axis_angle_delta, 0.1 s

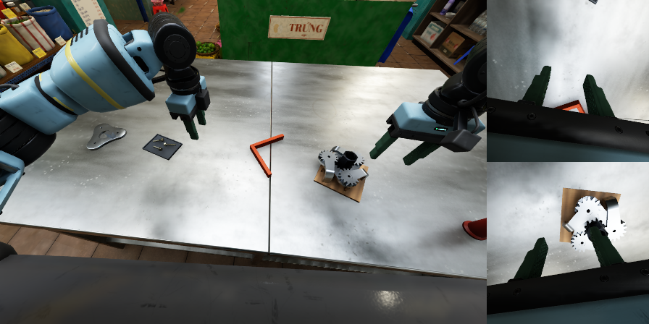R 462 -328 152, 0 0 -100, 19 98 0, 62. L 552 146 132, 1 0 -100, 98 -17 1, 48. Base. Camera 210 4 462, 57 3 -82, 5 -100 0

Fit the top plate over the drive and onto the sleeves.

right position: 0.0 0.0 0.0
left position: 0.9 4.9 0.1; rotation: 0.27 -0.02 -0.96 1.1; gripper: 4.9
base: 0.0 0.0 0.0
